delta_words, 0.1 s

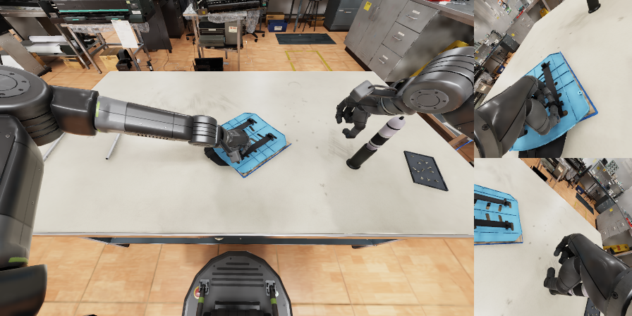R 303 323 341, 0 100 0, 1 0 100, 16, tips 17 26 106, 17 69 108, 6 43 74, -10 40 66, -21 39 60. L 12 471 359, 6 100 5, -74 8 -66, 0, tips 18 -35 106, 19 -54 108, 7 -44 66, -10 -42 59, -21 -40 54. Base. Camera 1256, 0 81 59, 100 0 0

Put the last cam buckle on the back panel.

R right 0 open 1t500500500m500500500r500500499l500500500 L right 1 down 1 away 2t500496498i501503499m500500500r500501500l500500500 B500500500
